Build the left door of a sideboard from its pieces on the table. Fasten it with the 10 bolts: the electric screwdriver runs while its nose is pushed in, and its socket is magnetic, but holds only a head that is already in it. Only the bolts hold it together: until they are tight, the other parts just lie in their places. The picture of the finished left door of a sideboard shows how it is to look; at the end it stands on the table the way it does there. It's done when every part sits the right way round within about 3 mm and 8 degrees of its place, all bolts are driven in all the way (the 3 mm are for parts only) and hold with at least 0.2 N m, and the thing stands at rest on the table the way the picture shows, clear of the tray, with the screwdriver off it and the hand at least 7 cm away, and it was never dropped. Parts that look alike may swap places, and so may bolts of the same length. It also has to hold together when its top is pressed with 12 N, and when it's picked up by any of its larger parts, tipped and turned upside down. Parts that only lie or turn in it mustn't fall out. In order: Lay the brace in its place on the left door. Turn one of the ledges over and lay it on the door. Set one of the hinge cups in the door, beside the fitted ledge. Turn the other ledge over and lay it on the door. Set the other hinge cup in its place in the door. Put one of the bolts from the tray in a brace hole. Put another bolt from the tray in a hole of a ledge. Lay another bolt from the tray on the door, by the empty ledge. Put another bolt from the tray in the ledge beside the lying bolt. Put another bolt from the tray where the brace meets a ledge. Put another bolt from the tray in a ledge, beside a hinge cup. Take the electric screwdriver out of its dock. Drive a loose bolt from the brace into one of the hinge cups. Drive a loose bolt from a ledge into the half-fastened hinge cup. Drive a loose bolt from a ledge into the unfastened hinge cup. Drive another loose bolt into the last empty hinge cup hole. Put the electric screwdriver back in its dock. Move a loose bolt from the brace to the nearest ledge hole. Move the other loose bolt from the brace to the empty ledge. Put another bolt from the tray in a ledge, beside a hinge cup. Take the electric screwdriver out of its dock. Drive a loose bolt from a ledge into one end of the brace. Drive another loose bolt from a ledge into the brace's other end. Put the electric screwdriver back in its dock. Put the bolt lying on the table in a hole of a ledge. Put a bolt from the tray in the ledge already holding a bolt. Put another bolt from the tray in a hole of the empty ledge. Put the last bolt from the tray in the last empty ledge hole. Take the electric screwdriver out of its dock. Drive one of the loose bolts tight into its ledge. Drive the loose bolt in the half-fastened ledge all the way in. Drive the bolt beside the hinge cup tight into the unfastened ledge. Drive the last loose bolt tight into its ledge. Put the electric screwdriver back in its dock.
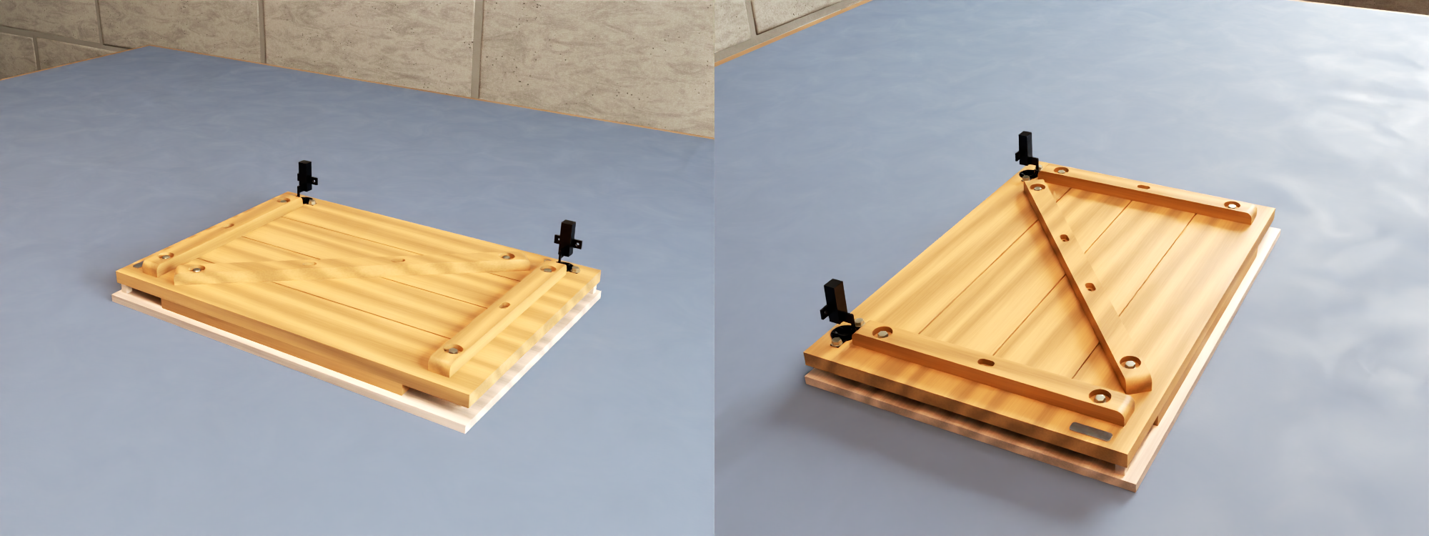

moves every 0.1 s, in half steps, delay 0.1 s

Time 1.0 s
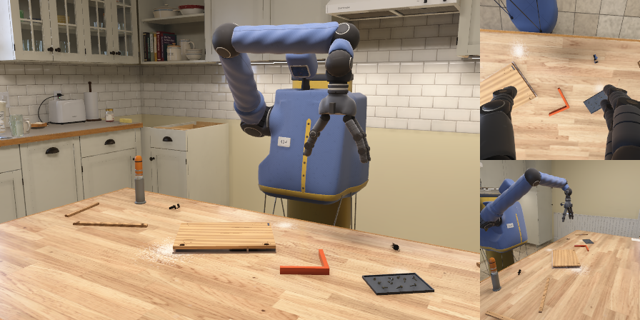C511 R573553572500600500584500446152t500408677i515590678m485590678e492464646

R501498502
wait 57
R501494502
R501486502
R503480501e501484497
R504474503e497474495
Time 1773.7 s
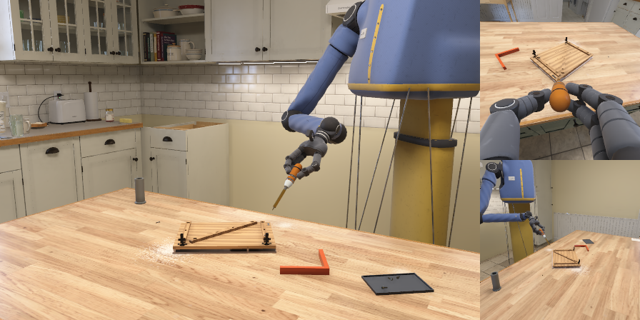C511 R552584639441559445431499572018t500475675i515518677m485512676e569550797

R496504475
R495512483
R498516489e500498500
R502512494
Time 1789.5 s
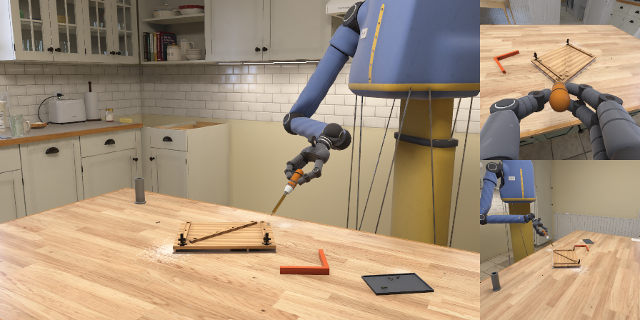C511 R553588631439557444432499573018t500475675i515518677m485512676e571552787

B487528524
B485534529
B483540534
B480546539
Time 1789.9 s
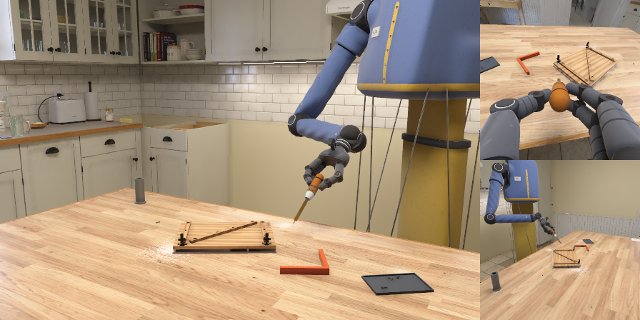C511 R570588609444557440426499567018t500475675i515518677m485512676e575552769

B478550542
B475555546
B473559549
B472560551
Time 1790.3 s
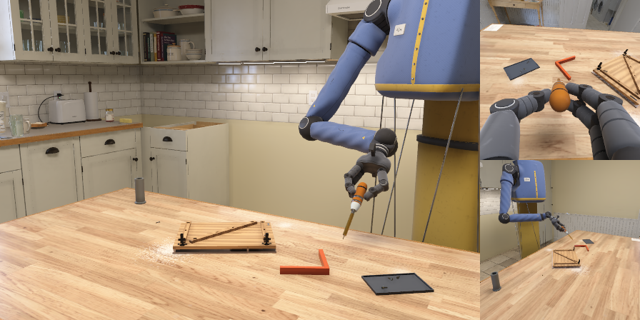C511 R601588577453557433418499557018t500475675i515518677m485512676e584552737

B471563554
B471564555
B471564554
B471563553
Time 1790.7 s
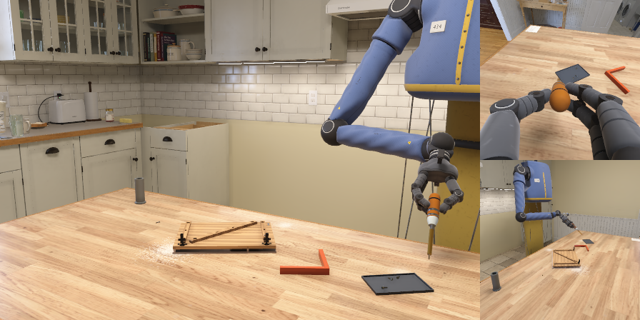C511 R645588543464557426410498543018t500475675i515518677m485512676e601552699

B471563553
B472561552
B473559550
B475555546
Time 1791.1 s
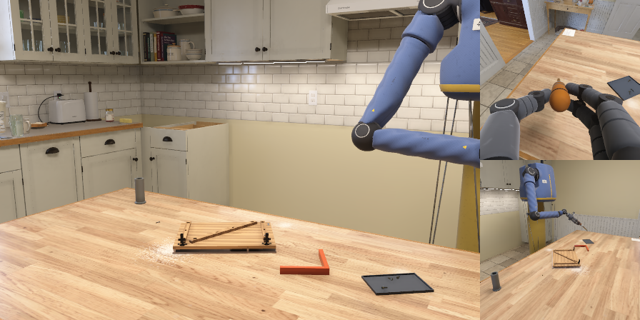C511 R693588518476557421404498528018t500475675i515518677m485512676e625552665

B477551542
B479546539
B482541535
B484535530
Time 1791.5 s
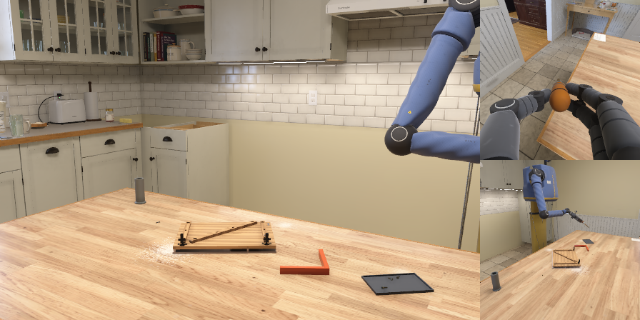C511 R729588505485557419401498517018t500475675i515518677m485512676e648552640

B487529524
B491522518
B493516513
B496509507
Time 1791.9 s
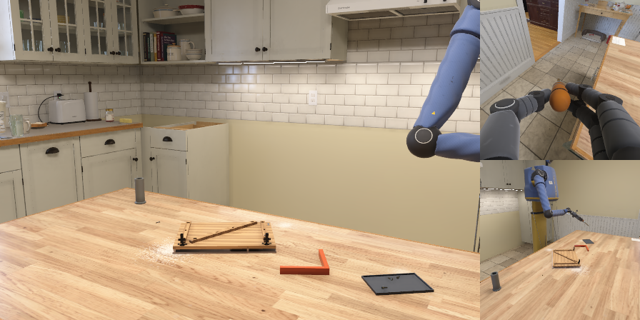C511 R756588498492557418400498508018t500475675i515518677m485512676e663552627

hold
hold
hold
hold
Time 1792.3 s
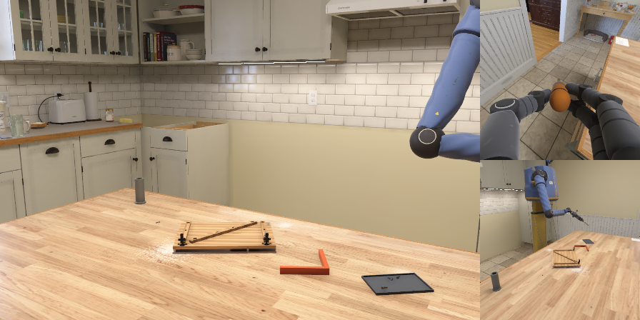C511 R758588498493557418400499508018t500475675i515518677m485512676e666552625

hold
hold
hold
hold
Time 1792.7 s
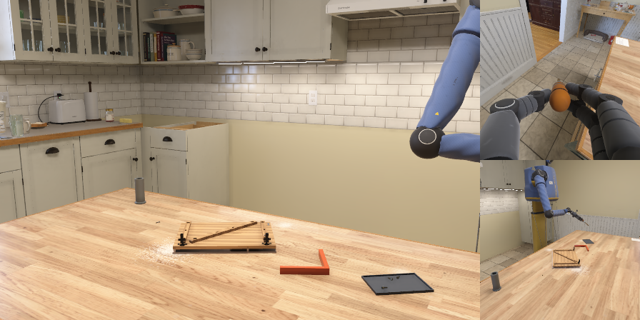C511 R758588498493557418400499508018t500475675i515518677m485512676e666552624

hold
hold
hold
hold
hold
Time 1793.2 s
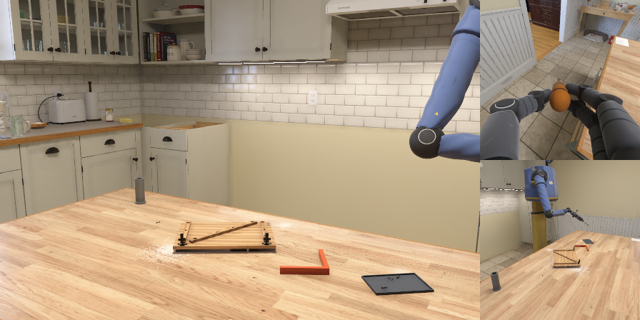C511 R758588498493557418400499508018t500475675i515518677m485512676e666552625

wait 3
R493496508500502500500
R481496516502506499500
R466494526502508499500e483496520
R455492535502510499500
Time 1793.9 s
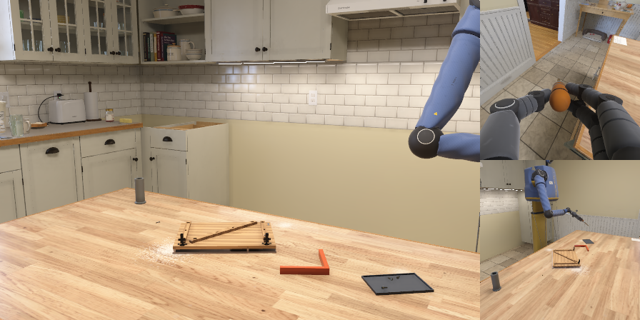C511 R756588499492558419400499509018t500475675i515518677m485512676e665552626

R444492540504514498500e476494528
R436490546504516500500
R433488545504516500500e478494532
R431490545504516500500e486502543
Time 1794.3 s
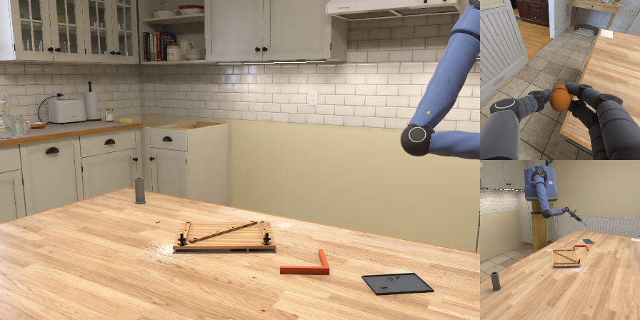C511 R743586508485560421402500518018t500475675i515518677m485512676e660551633

R432490542504518500500i500476488e509518570
R431492540504518500500e531530590
R432490542503518501500e539532597
R433494544503518501500e543532597
